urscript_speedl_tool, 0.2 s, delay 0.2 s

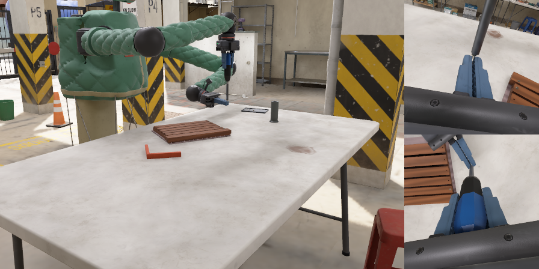R 124 164 1848, 0 100 0, 82 -1 57, 31. L 118 350 1855, 78 14 -61, -61 0 -79, 2. Base. Camera 470, 0 27 96, 100 0 0

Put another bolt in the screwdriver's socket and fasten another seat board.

speedl(in_tool([0.002, -0.002, -0.001, 0.00, 0.00, 0.00]), a=5) # right
rq_move(255) # right
speedl(in_tool([-0.002, -0.001, 0.000, 0.00, 0.01, 0.03]), a=5) # left
rq_move(255) # left
set_base([0.000, 0.000, 0.00])
